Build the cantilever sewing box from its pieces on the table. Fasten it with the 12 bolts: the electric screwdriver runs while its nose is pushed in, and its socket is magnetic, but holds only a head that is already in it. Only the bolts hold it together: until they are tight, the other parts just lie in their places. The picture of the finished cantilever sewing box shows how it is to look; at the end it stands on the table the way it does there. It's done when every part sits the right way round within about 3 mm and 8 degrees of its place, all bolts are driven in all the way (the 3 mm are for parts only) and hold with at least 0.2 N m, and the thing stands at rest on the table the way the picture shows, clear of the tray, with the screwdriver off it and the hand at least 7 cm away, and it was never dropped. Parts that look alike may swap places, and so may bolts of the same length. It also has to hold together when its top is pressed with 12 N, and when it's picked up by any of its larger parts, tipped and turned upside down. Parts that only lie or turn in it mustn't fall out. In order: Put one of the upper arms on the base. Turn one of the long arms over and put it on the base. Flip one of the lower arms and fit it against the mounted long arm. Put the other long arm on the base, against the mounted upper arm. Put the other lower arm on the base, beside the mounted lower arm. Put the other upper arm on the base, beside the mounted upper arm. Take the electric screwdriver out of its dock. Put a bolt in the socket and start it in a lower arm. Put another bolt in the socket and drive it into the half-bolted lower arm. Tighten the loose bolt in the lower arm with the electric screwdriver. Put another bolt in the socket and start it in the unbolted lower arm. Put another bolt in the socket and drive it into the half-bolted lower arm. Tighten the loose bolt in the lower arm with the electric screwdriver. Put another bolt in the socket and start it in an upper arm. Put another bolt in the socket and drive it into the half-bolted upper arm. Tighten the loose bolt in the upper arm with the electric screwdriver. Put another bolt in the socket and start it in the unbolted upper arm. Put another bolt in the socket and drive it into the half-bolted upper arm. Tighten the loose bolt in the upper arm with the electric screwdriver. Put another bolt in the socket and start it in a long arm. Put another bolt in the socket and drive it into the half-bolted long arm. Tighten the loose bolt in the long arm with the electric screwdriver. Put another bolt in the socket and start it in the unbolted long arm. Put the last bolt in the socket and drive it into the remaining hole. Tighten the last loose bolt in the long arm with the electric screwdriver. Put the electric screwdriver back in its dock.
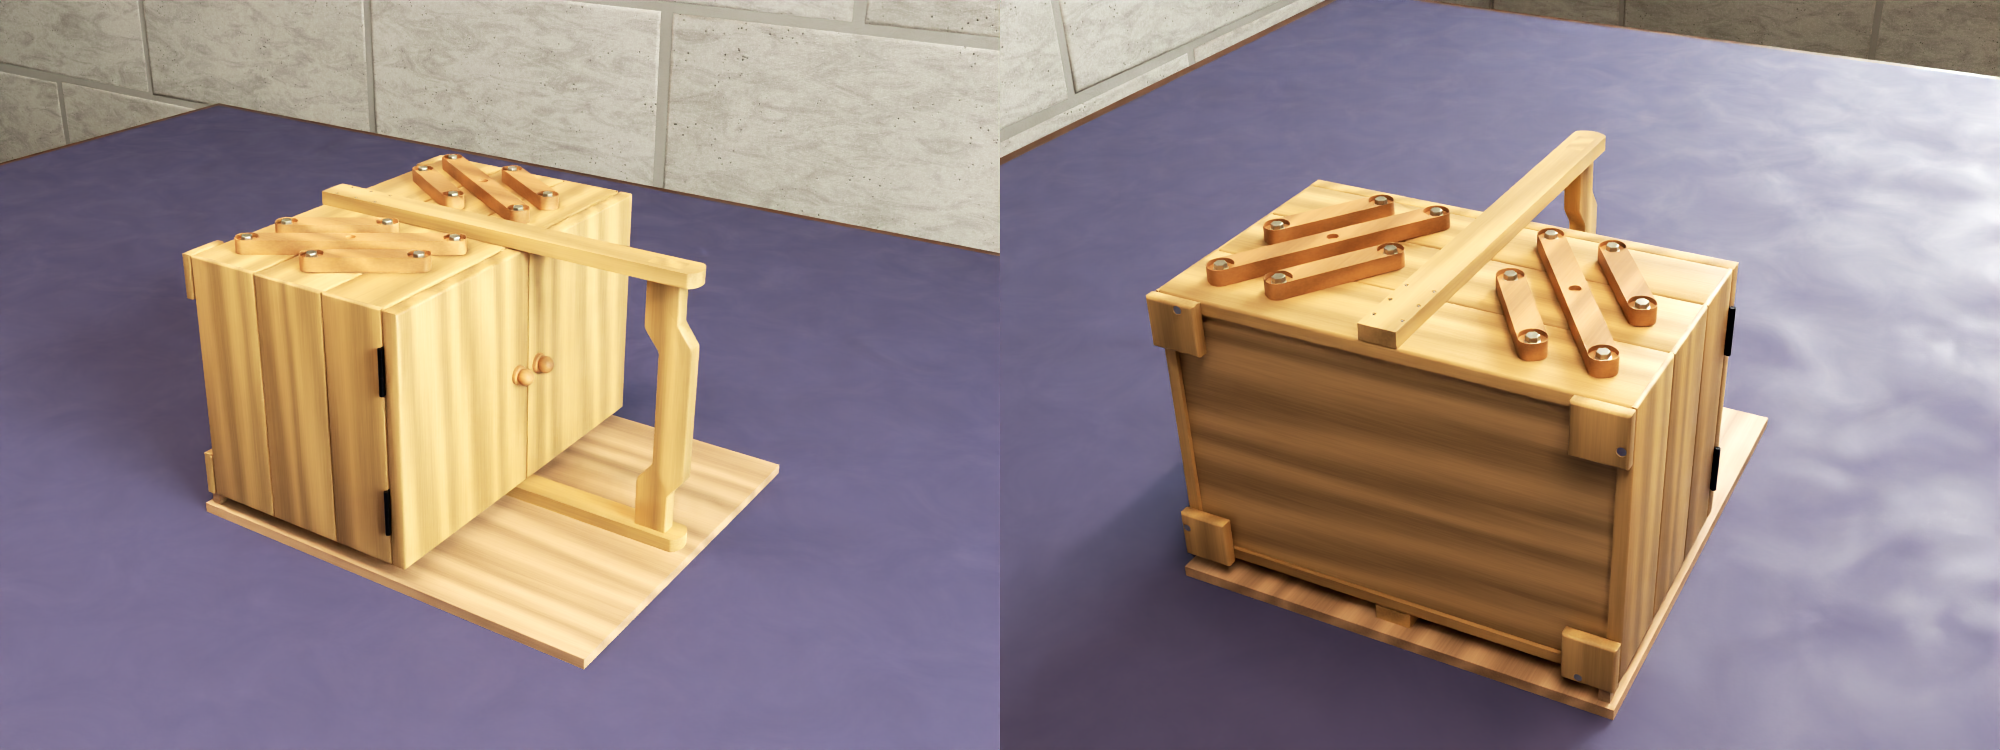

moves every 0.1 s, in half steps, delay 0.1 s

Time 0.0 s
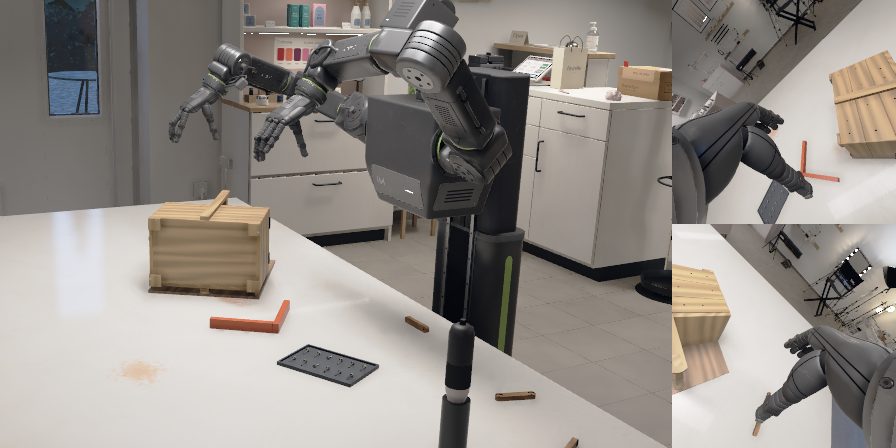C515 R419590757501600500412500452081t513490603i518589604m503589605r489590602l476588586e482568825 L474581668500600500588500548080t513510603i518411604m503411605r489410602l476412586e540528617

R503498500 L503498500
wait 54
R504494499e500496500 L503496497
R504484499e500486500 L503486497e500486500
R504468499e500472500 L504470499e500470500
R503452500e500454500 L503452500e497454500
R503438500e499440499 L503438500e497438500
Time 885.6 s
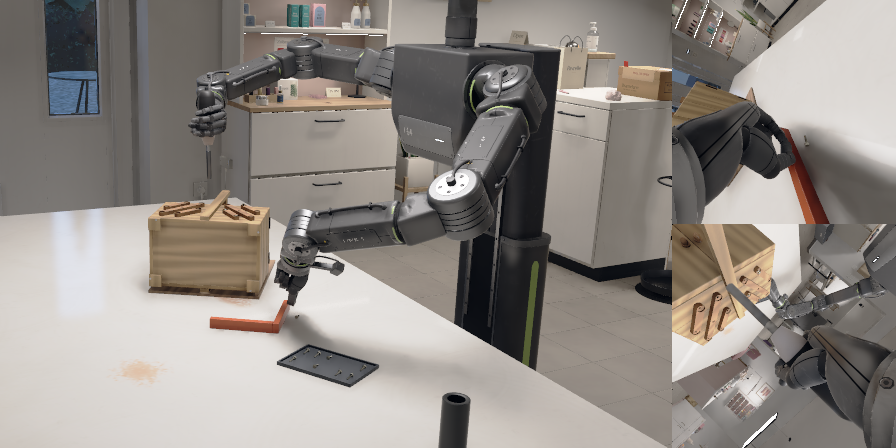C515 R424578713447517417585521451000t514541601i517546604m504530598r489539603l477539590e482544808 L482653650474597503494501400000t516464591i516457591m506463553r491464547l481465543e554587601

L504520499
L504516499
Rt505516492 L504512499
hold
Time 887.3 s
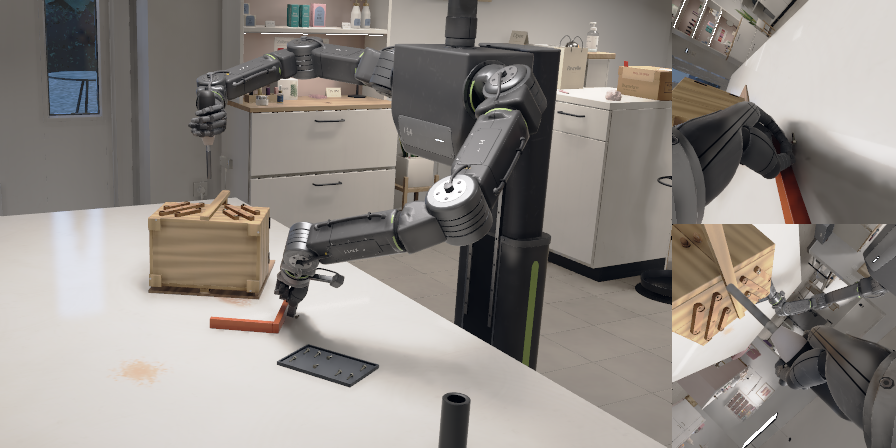C515 R424578713447517417585521451000t513541601i517546604m504530599r489539603l477539591e482544808 L482659650474597503494501400000t516464591i516457591m506463553r491464547l481465543e554590603

L503498500
hold
hold
hold
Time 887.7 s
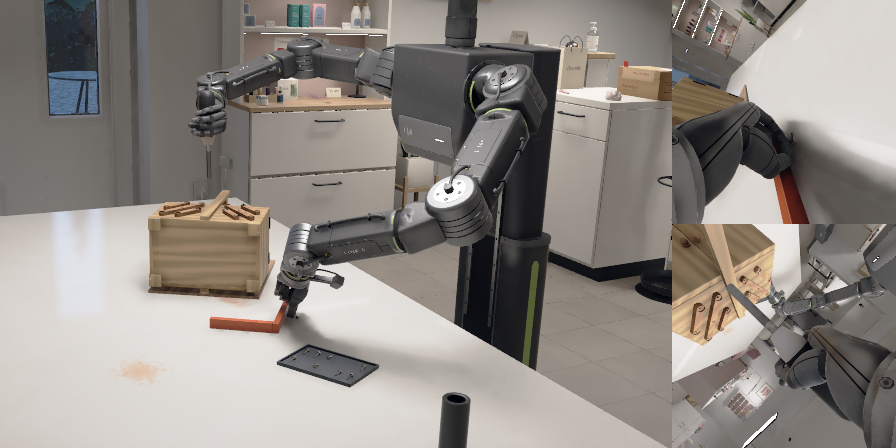C515 R424578713447517417585521451000t513541601i517546604m504530599r489539603l477539591e482544808 L482659650474597502494501400000t516464591i516457591m506463553r491464547l481465543e554590603

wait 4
L503500500
L503502500
hold
L503502500
L503502500
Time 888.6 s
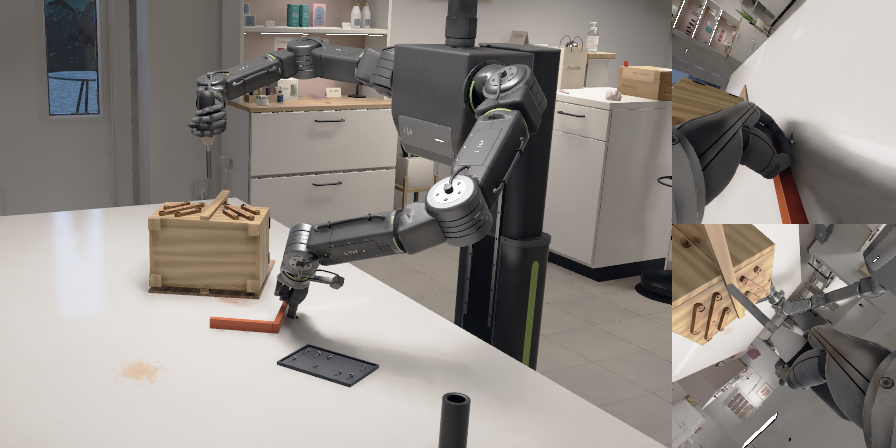C515 R424578713447517417585521451000t513541601i517546604m504530599r489539603l477539591e482544808 L482659650474597502494501400000t516464591i516457591m506463553r491464547l481465543e554590603

L503502500
L501502499
L501502499
L503504500
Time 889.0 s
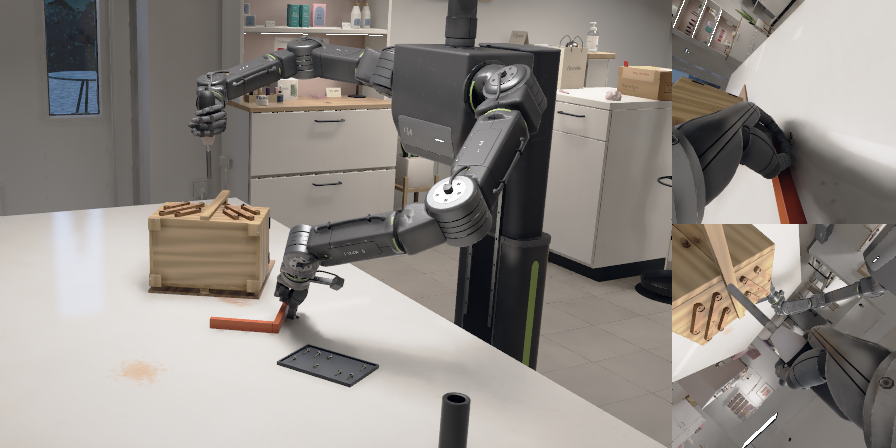C515 R424578713447517417585521451000t513541601i517546604m504530599r489539603l477539591e482544808 L482659650474597503494501400000t516464591i516457591m506463553r491464547l481465543e554590603

Rt505515493
L501498499
L501498499
hold
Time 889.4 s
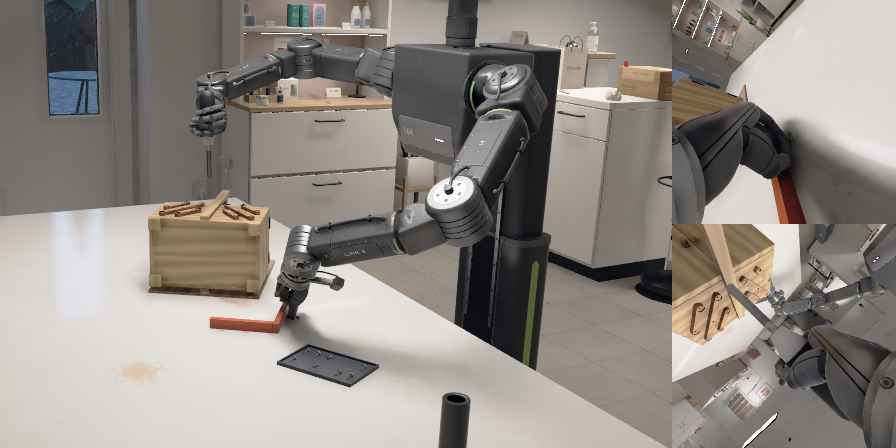C515 R424578713447517417585521451000t513541601i517546604m504530599r489539603l477539591e482544808 L482659650474597503494501400000t516464590i516457591m506463552r491464547l481465543e554590603

hold
hold
hold
hold
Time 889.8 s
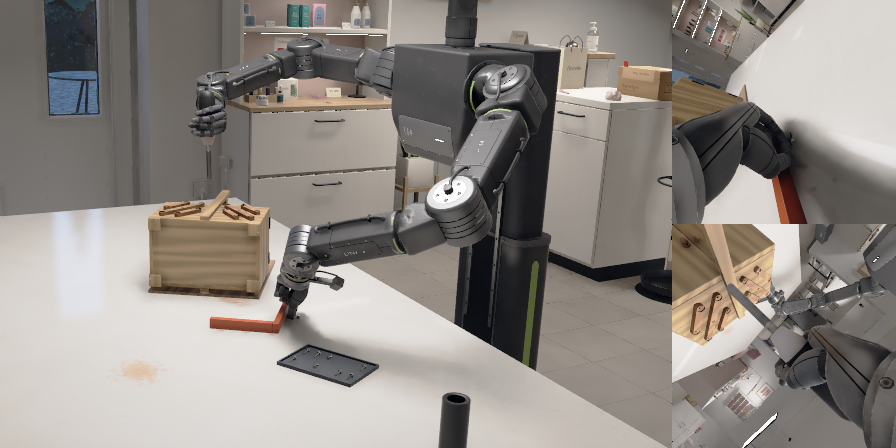C515 R424578713447517417585521451000t513541601i517546604m504530599r489539603l477539591e482544808 L482659650474597502494501400000t516464590i516457591m506463552r491464547l481465543e554590603

L504498499
hold
L507498499
L513498499
L517498498
L520498498
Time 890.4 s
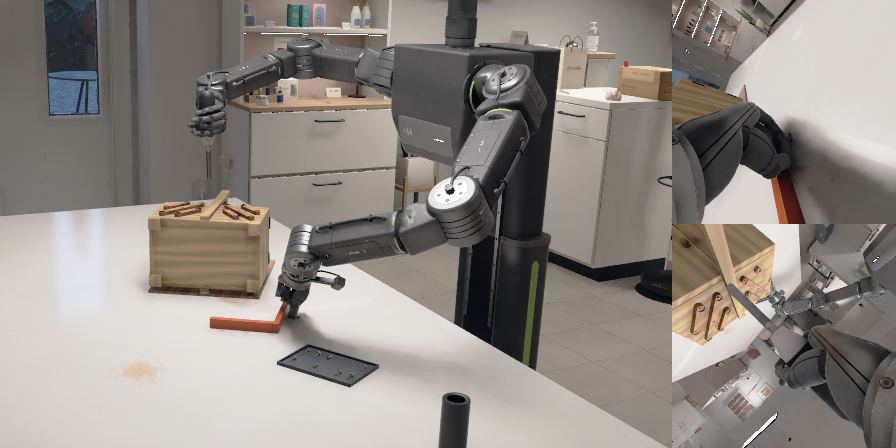C515 R424578713448517417585521451000t513541601i517546604m504530599r489539603l477539591e482544808 L483659650474597502494501400000t516464590i516457591m506463552r491464547l481465543e555590602

L520498498
L520498498
L518498499
L518498499
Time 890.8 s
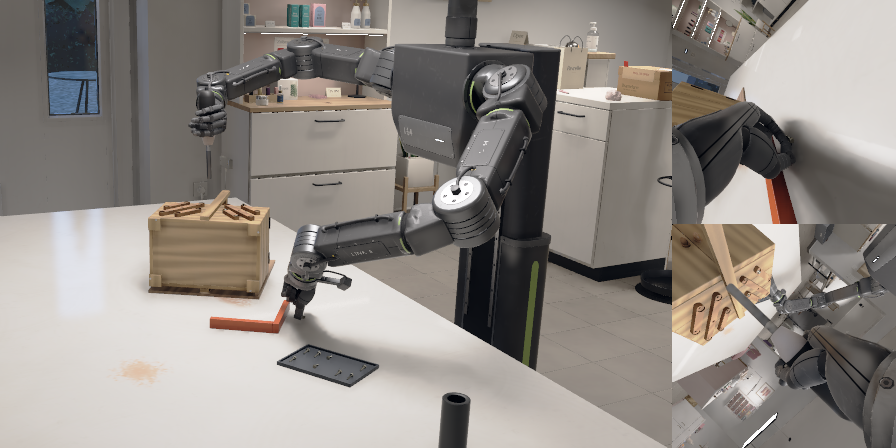C515 R424578713447517417585521451000t513541601i517546604m504530599r489539603l477539591e482544808 L486659650474597502494501400000t516464590i516457591m506463552r491464547l481465543e557590601

L520500498
Rl500498499 L520500498
L520500498
L520498498
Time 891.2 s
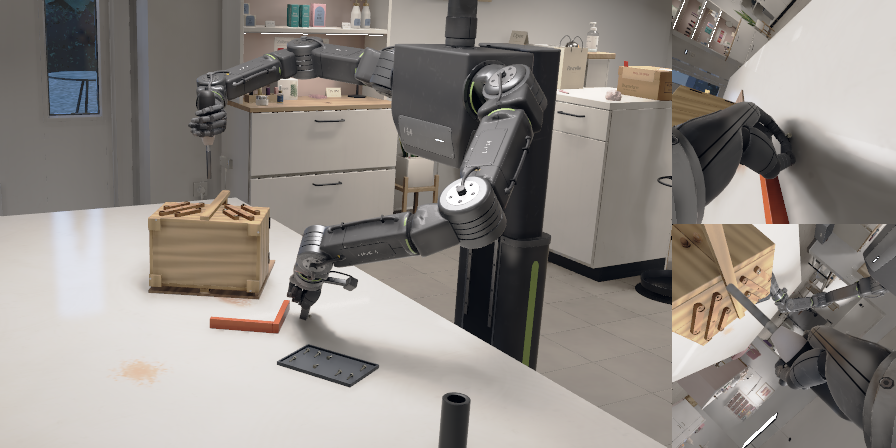C515 R424578713448517417585521451000t513541601i517546604m504530599r489539603l477539590e482544808 L489659650474597502494501400000t516464590i516457591m506463552r491464547l481465543e560590600

L520498498
Rl499499500 L520498498
L518500499
L520500498
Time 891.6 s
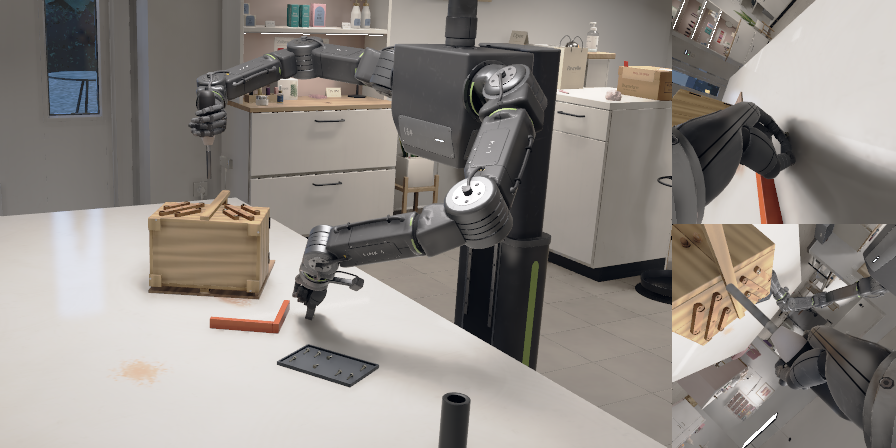C515 R424578713448517417585521451000t513541601i517546604m504530599r489539603l477539591e482544808 L492659649474597502494501400000t516464590i516457591m506463552r491464547l481465543e562589599

L517500498
L514498498
L508492500
L503484500
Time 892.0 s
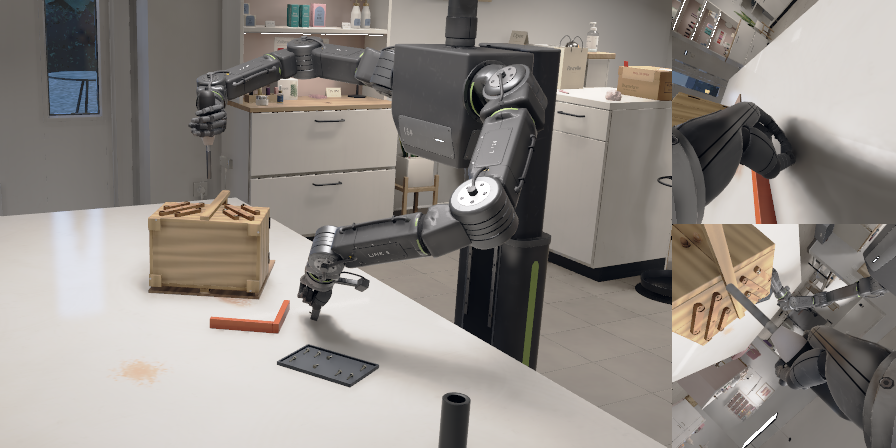C515 R424578713448517417585521451000t513541601i517546604m504530599r489539603l476539591e482544808 L494659649474597502494501400000t516464590i516457591m506463552r491464547l481465543e564589598

L499474499
L497466500
L497466500
L497470500
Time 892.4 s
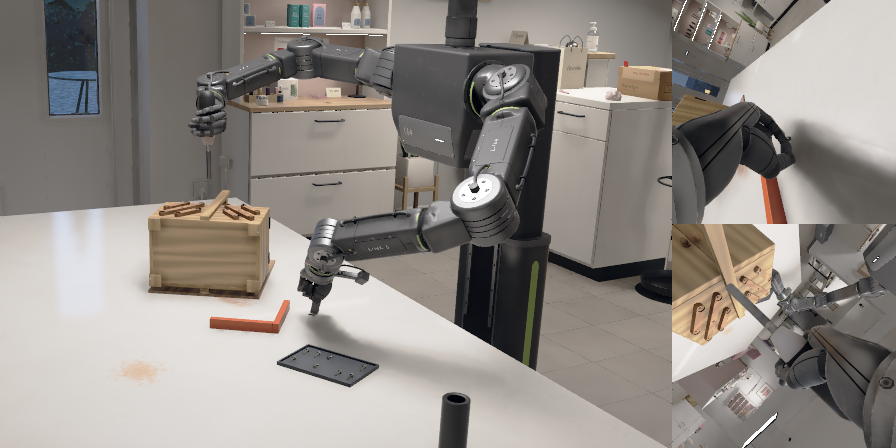C515 R424578713448517417585521451000t513541601i517546604m504530599r489539603l476539591e482544808 L493654649474597502494501400000t516464590i516457591m506463552r491464547l481465543e564587597

L497478500
hold
hold
hold
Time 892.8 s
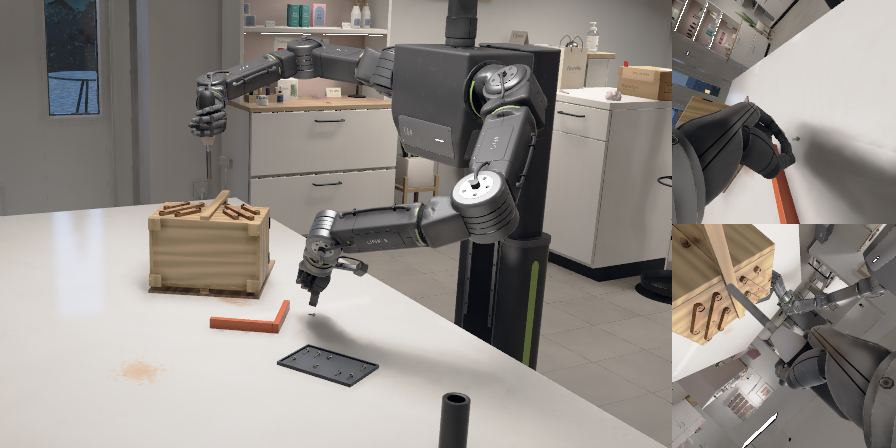C515 R424578713447517417585521451000t513541601i517546604m504530599r489539603l476539591e482544808 L492652649474597502494501400000t516464590i516457591m506463552r491464547l481465543e564586596

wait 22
Rl500498499
hold
hold
hold
Rl499499500
hold
hold
hold
Lt500489493i502510494m500500501r500500501l501500501
L503500503500502497500t501485490i503514491
L503502506499506490500t501487491i503511492m500500502r500500501
L503506509496508484500t500493496i501505497m500500505r500502503l500500502
L501508510496512479500t499504499i500495500m500501504r500502506l501502504
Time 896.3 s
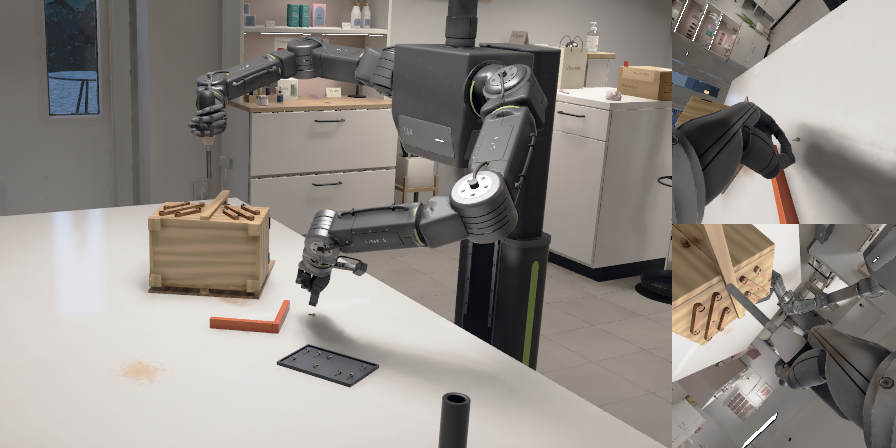C515 R424578713447517417585521451000t513541601i517546604m504530599r489539603l477539591e482544808 L493652650477597503492501400000t516464590i516457591m506463554r491464548l482465544e561586597

L501510513495514474500t498502500i499497501m499501507r500501504l501502505
L500510514495514474500t499507500i499493501m499500505r500500502
L501510516496514476500t499502501i499498501r500500502l500500503
L501508513498510480500t500505500i500496500
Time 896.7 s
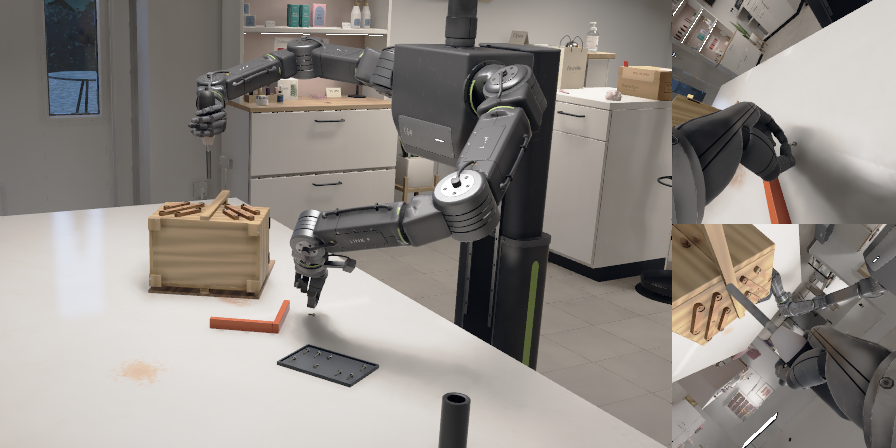C515 R424579713447518417585521451000t513541601i517546604m504530599r489539603l477539591e482544808 L493654652491600501485500401000t515469590i515452592m505464561r491466553l482467549e553587601

L503506509498508486500i500498500m500500501
L503502506497504491500r500500501
hold
hold
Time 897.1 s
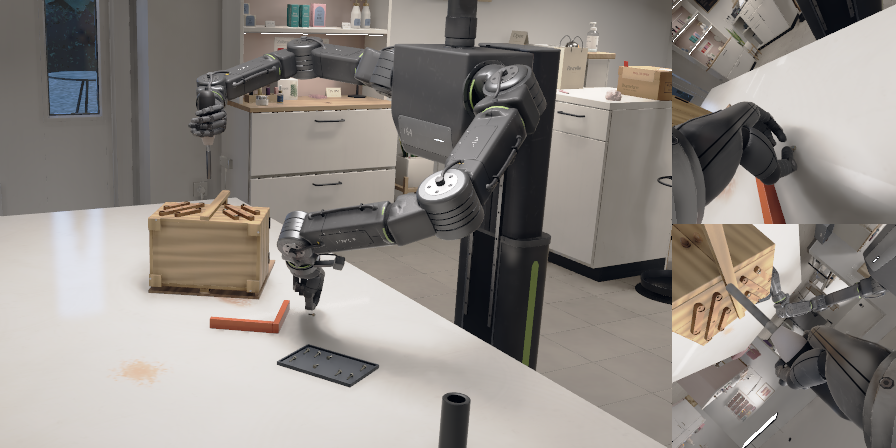C515 R424579713447517417585521451000t513541601i517546604m504530599r489539603l477539591e482544808 L493655653499600500480500402003t515472590i515450592m505463562r491466555l482467550e550587603

hold
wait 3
L503502497
L503508497
L504512499
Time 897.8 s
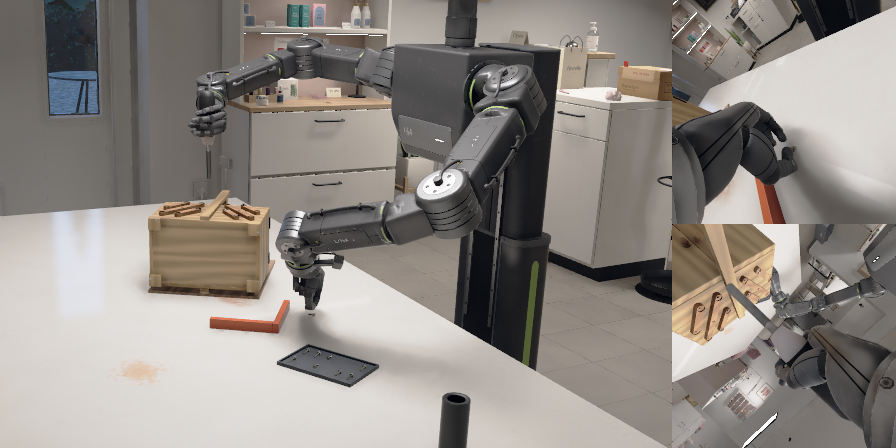C515 R424578713447517417585521451000t513541601i517546604m504530599r489539603l477539591e482544808 L493655653499600500480500402003t515472590i515450592m505463562r491466555l482467550e550587603

L503512500500502500500e491500505
L503512500
L501510499
L503508497500500500500
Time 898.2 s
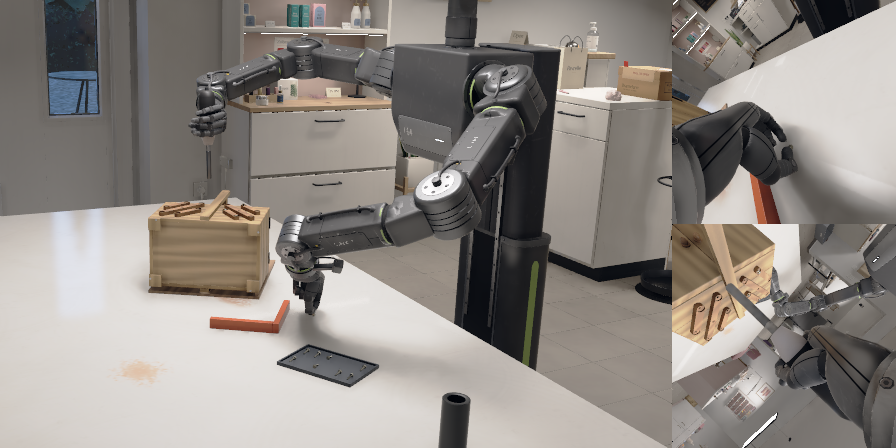C515 R424578713447517417585521451000t513541601i517546604m504530599r489539603l477539591e482544808 L493658653499600500480500402003t515472590i515450592m505463562r491466555l482467550e549588604

L503506500
L508504506
L511500512
L512500516
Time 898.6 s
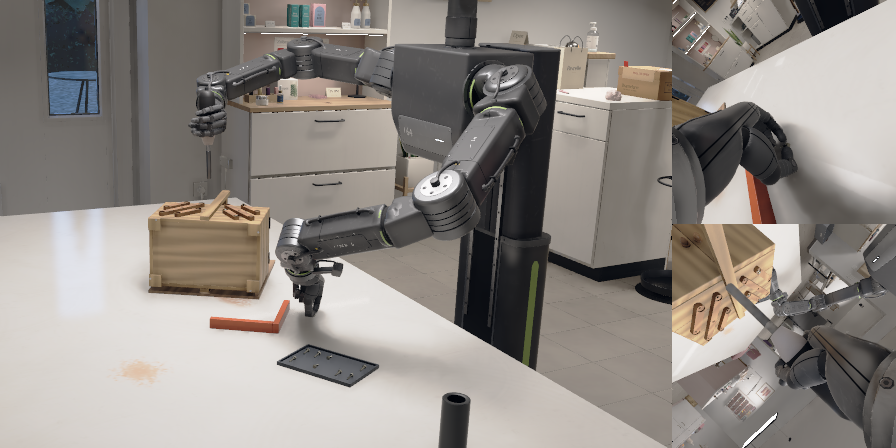C515 R424578713447517417585521451000t513541601i517546604m504530599r489539603l477539591e482544808 L493659654500600500480500402003t515472590i515450592m505463562r491466555l482467550e549588604

L509498516
L505500514
L504500516
L502500514
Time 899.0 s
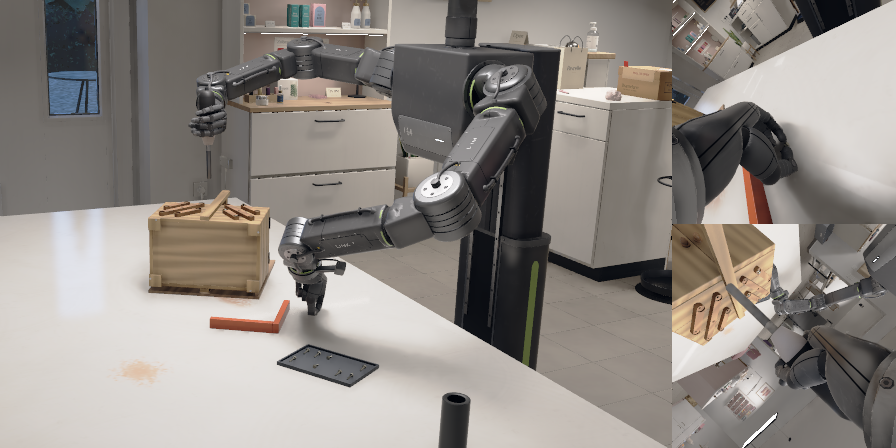C515 R424578713447517417585521451000t513541601i517546604m504530599r489539603l477539591e482544808 L494659656499600500480500402003t515472590i515450592m505463562r491466555l482467550e549589605

L500498514
L498498513
L498500513
L500500508
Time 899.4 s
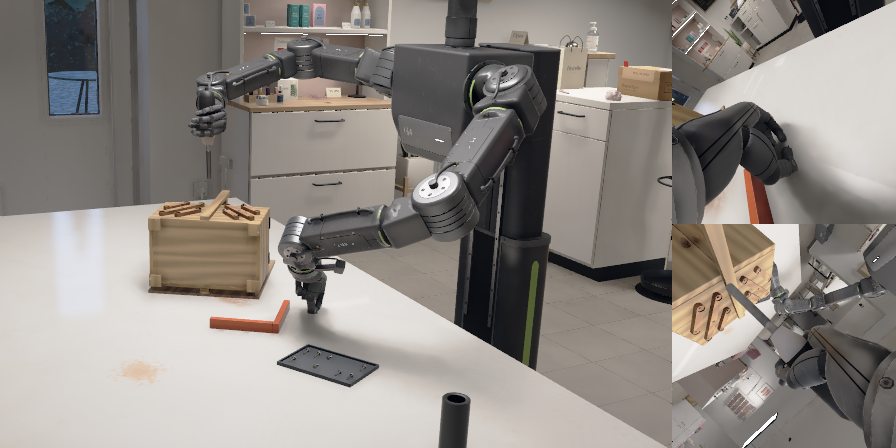C515 R424578713447517417585521451000t513541601i517546604m504530599r489539603l477539591e482544808 L494659658500600500480500402003t515472590i515450592m505463562r491466555l482467550e548589606

hold
L501498501
hold
hold
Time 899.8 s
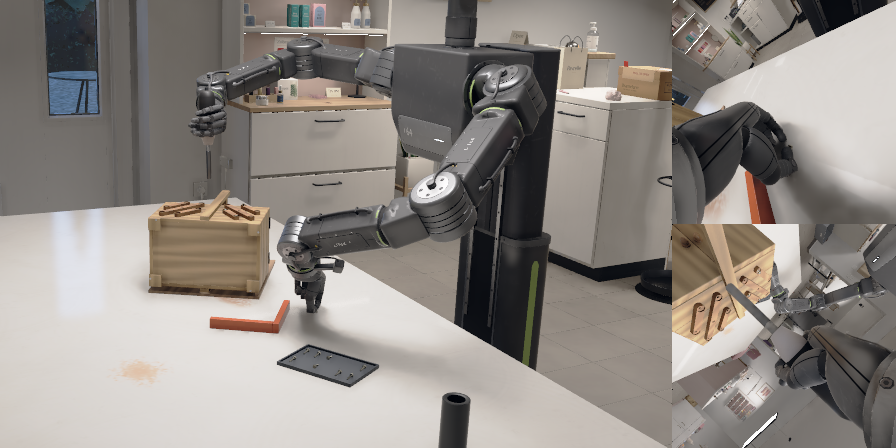C515 R424578713447517417585521451000t513541601i517546604m504530599r489539603l477539591e482544808 L494659659500600500480500402003t515472590i515450592m505463562r491466555l482467550e548589606

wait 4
L501494499500498500500
L501490499501494499500
L502484496500486497500
L500484494502478496500
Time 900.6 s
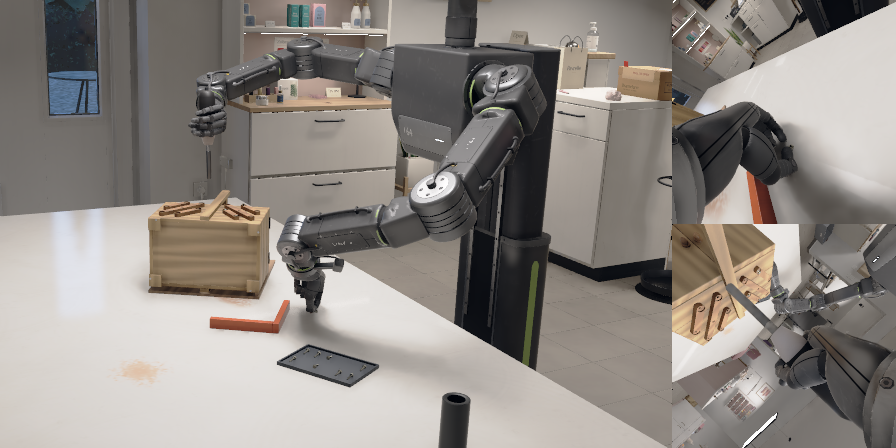C515 R424578713447517417585521451000t513541601i517546604m504530599r489539603l477539591e482544808 L493658659500600500482500402003t515472590i515450592m505463562r491466555l482467550e548589605

L499486493502468493500
L497490494503460492500
L496492493505456490500
L495494491505454490500
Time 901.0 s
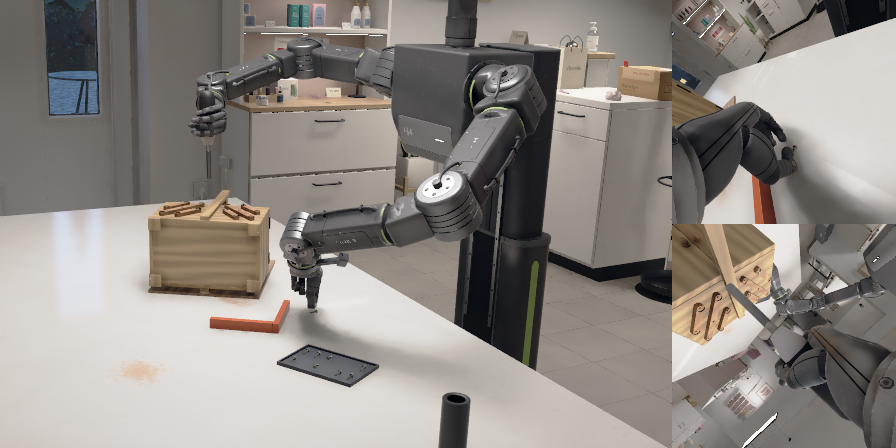C515 R424578713448517417585521451000t513541601i517546604m504530599r489539603l477539591e482544808 L493656659504600501500501400003t515472590i515450592m505463562r491466555l482467550e551589603

L495494491505454490500e519496485
L497494491505452490500
L497494491505452490500
L497494491505452490500
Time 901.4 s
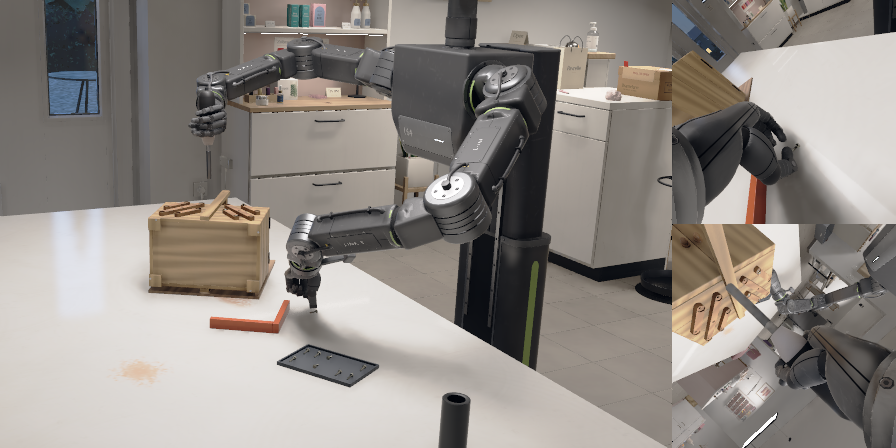C515 R424579713448518417585521451000t513541601i517546604m504530599r489539603l477539591e482545808 L492655657509599505526503404003t515472590i515450592m505463562r491466555l482467550e555588601

L496496490503454492500
L497496491503454492500
L496496490505454490500
L496496493505454490500
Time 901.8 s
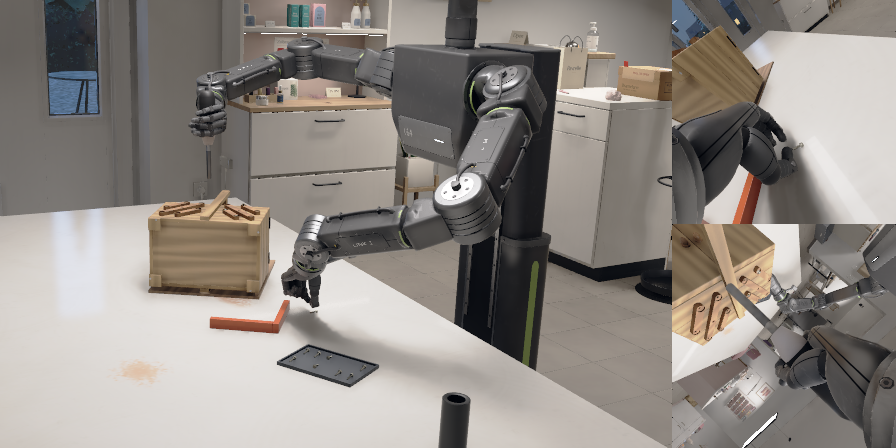C515 R424578713448517417585521451000t513541601i517546604m504530599r489539603l477539591e482545808 L491655656512599510551502414003t515472590i515450592m505463562r491466555l482467550e558588599

L497496491503458492500
L499496493502464493500e509490492
L500496494503472494500
L500496494502482496500
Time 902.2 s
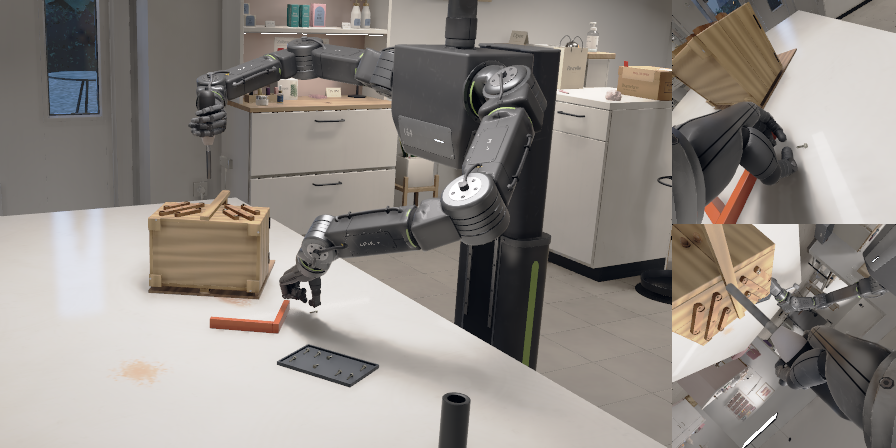C515 R424578713448517417585521451000t513541601i517546604m504530599r489539603l477539591e482545808 L490654655515598515569501428003t515472590i515450592m505463562r491466555l482467550e560587598

Rl499499500
hold
hold
Rl499498499
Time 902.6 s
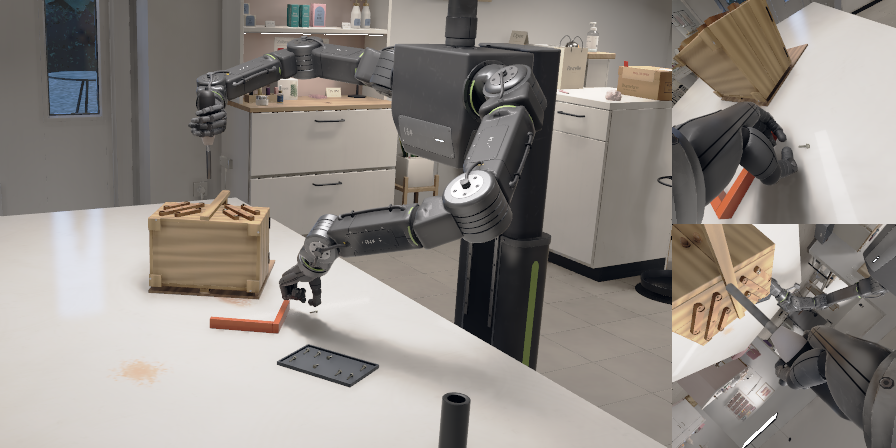C515 R424579713447517417585521451000t513541601i517546604m504530599r489539603l476540591e482544808 L490654655515597516574500432003t515472590i515450592m505463562r491466555l482467550e561586597

hold
hold
hold
hold
hold
hold
hold
hold
hold
Rl499499500
hold
hold
hold
hold
hold
Rl500498499
hold
hold
Rl499499500
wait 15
Rl500498500
hold
hold
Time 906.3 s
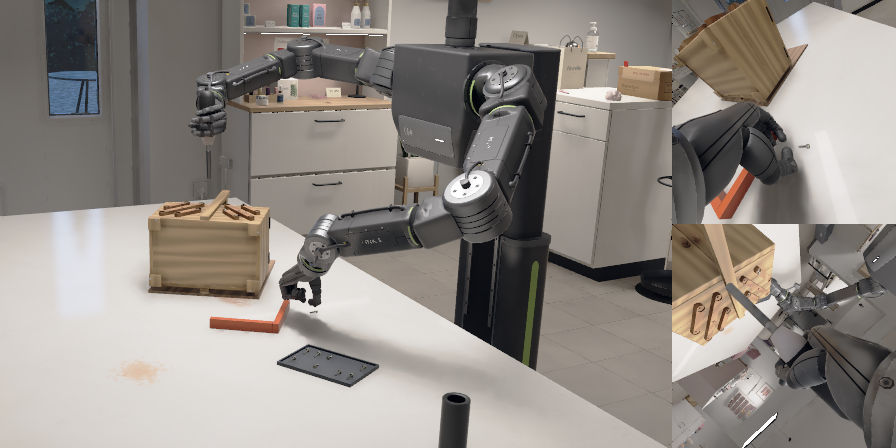C515 R424578713447517417585521451000t513541601i517546604m504530599r489539603l476540591e482544808 L490654655515597516573500432003t515472590i515450592m505463562r491466555l482467550e561586597

hold
Rl500498499
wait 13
Rt506515492
hold
hold
Rl499499500 L504500502
Rt505514493
L507502504
L508504506500502500500
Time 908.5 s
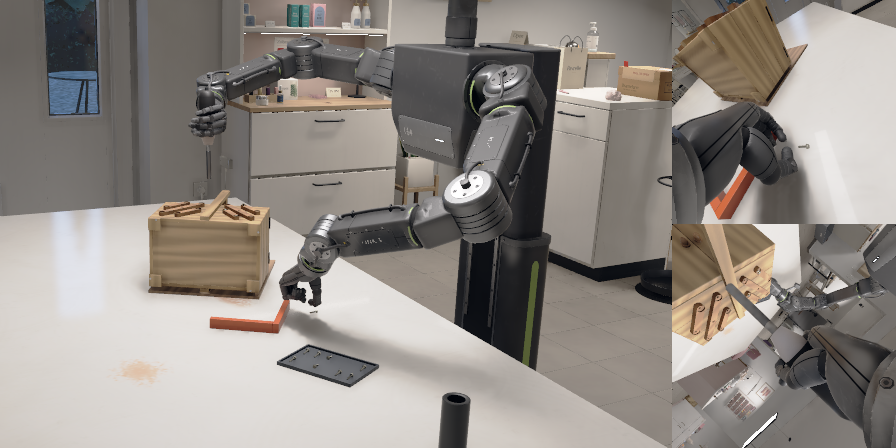C515 R424578713447517417585521451000t513541601i517546604m504530599r489539603l476540591e482544808 L490654655515597516573500432003t515472590i515450592m505463562r491466555l482467550e561586597

L511506506
L511508506500504500500
L511508506
L510506505500504500500
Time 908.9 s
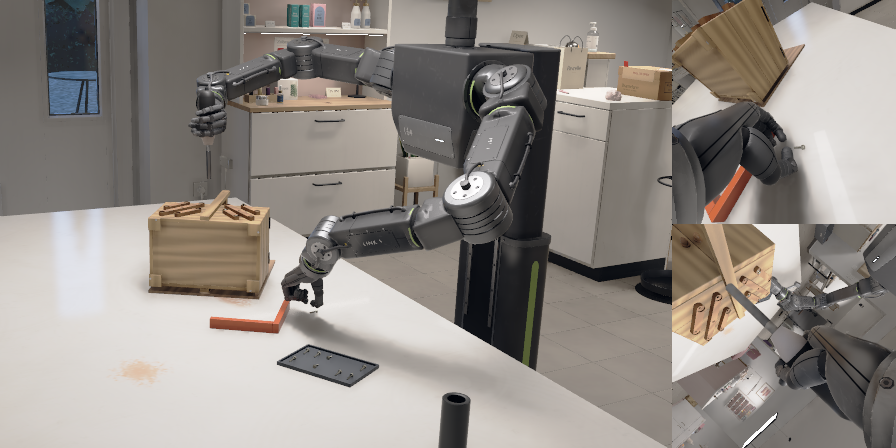C515 R424578713447517417585521451000t513541601i517546604m504530599r489539603l476540591e482544808 L491655656516597516572500431003t515472590i515450592m505463562r491466555l482467550e561587598

L510506505
Rl500498499 L510506505
L510506505499502501500
L508504506
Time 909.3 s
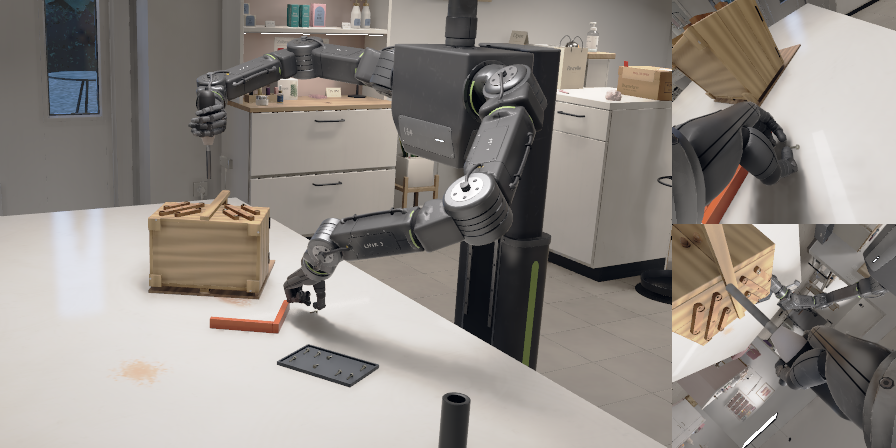C515 R424578713447517417585521451000t513541601i517546604m504530599r489539603l477539591e482544808 L492656657516597516571500430003t515472590i515450592m505463562r491466555l482467550e561588598

L506506503500502500500
L504508502
Rl499499500 L503512500
L503510500
